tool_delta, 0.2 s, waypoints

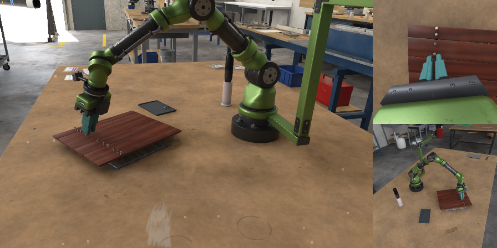R -292 395 868, -29 94 15, 46 0 89, 10. Camera 459, 1 40 92, 100 -2 0

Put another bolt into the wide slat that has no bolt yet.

R497501493
